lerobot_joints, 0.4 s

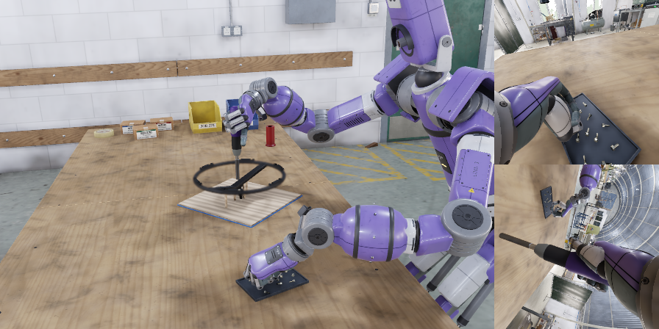R joints 83 35 -26 97 76 -57 -94, 671 -120 293, 92 17 -36, -19 98 -1, 0, tips 65 96 79, 21 40 88, 5 34 78, -11 28 66. L joints 65 47 -37 85 60 -48 31, 615 248 11, 4 -42 -91, -100 -8 0, 0, tips 18 -39 106, 19 -51 107, 7 -44 63, -10 -43 56. Torso joints 361. Base. Camera 765 1236 646, -12 -94 -32, -99 14 -4
{"right_j1.pos": 82.7, "right_j2.pos": 34.8, "right_j3.pos": -26.0, "right_j4.pos": 96.6, "right_j5.pos": 76.1, "right_j6.pos": -56.6, "right_j7.pos": -94.0, "right_grip.pos": 0, "right_thumb_x.pos": 65.1, "right_thumb_y.pos": 95.9, "right_thumb_z.pos": 78.8, "right_index_x.pos": 21.1, "right_index_y.pos": 40.4, "right_index_z.pos": 87.9, "right_middle_x.pos": 4.9, "right_middle_y.pos": 33.8, "right_middle_z.pos": 78.1, "right_ring_x.pos": -10.8, "right_ring_y.pos": 28.2, "right_ring_z.pos": 65.5, "left_j1.pos": 65.4, "left_j2.pos": 47.1, "left_j3.pos": -36.9, "left_j4.pos": 84.5, "left_j5.pos": 59.6, "left_j6.pos": -48.5, "left_j7.pos": 31.3, "left_grip.pos": 0, "left_thumb_x.pos": 17.5, "left_thumb_y.pos": -38.8, "left_thumb_z.pos": 105.7, "left_index_x.pos": 19.2, "left_index_y.pos": -51.2, "left_index_z.pos": 107.3, "left_middle_x.pos": 6.8, "left_middle_y.pos": -44.5, "left_middle_z.pos": 63.1, "left_ring_x.pos": -10.4, "left_ring_y.pos": -43.0, "left_ring_z.pos": 55.5, "t1.pos": 360.9, "forward.pos": 0.0, "left.pos": 0.0, "turn_left.pos": 0.0}

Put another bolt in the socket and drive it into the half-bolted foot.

{"right_j1.pos": 82.9, "right_j2.pos": 34.9, "right_j3.pos": -26.0, "right_j4.pos": 96.6, "right_j5.pos": 76.1, "right_j6.pos": -56.9, "right_j7.pos": -93.7, "right_grip.pos": 0, "right_thumb_x.pos": 64.0, "right_thumb_y.pos": 95.7, "right_thumb_z.pos": 79.8, "right_index_x.pos": 21.4, "right_index_y.pos": 39.3, "right_index_z.pos": 79.6, "right_middle_x.pos": 5.0, "right_middle_y.pos": 36.3, "right_middle_z.pos": 68.7, "right_ring_x.pos": -10.9, "right_ring_y.pos": 31.8, "right_ring_z.pos": 59.6, "left_j1.pos": 65.6, "left_j2.pos": 47.4, "left_j3.pos": -36.7, "left_j4.pos": 84.9, "left_j5.pos": 59.7, "left_j6.pos": -48.9, "left_j7.pos": 31.5, "left_grip.pos": 0, "left_thumb_x.pos": 19.5, "left_thumb_y.pos": -50.8, "left_thumb_z.pos": 98.6, "left_index_x.pos": 21.0, "left_index_y.pos": -40.8, "left_index_z.pos": 100.3, "left_middle_x.pos": 6.8, "left_middle_y.pos": -44.6, "left_middle_z.pos": 63.1, "left_ring_x.pos": -10.4, "left_ring_y.pos": -43.0, "left_ring_z.pos": 55.4, "t1.pos": 361.0, "forward.pos": 0.2, "left.pos": 0.1, "turn_left.pos": 0.0}
